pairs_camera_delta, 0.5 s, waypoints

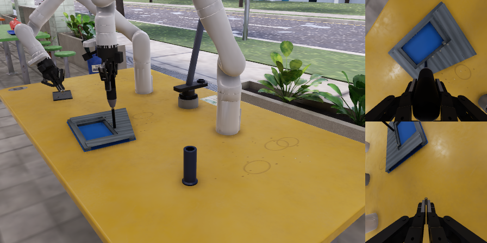R -595 -167 1521, 53 85 6, -85 52 3, 2. L -276 -147 1191, -1 92 40, 18 -39 90, 37. Camera 536, 0 -92 -39

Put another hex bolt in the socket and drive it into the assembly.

R: position x=+8 y=+8 z=-44 rotation rx=-19.5 ry=-16.8 rz=-8.5 grip=-2 | L: position x=+1 y=+5 z=+2 grip=-37
